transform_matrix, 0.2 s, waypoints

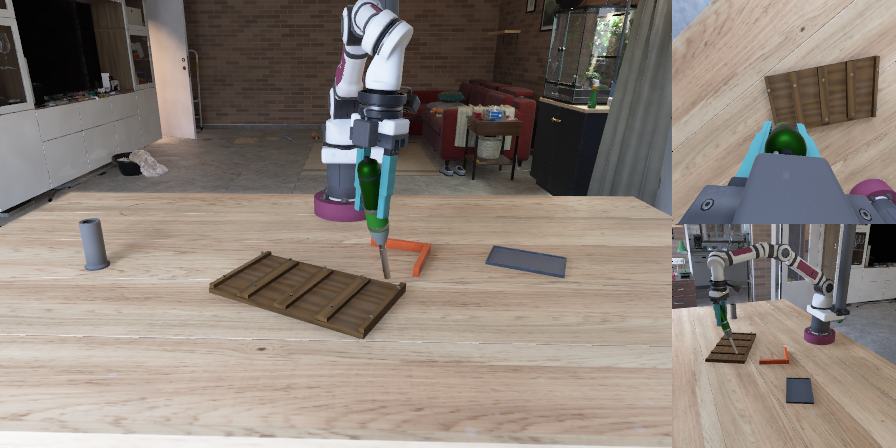R 525 48 184, -1 -6 -100, -68 -73 5, 35. Camera 1231 17 410, -94 -3 -34, -3 100 0
matrix: 0.735 -0.678 -0.013 0.525 -0.677 -0.733 -0.063 0.048 0.033 0.055 -0.998 0.184; gripper: 0.035

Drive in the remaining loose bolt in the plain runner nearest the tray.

matrix: 0.681 -0.731 0.036 0.502 -0.717 -0.677 -0.166 0.044 0.145 0.087 -0.986 0.196; gripper: 0.026
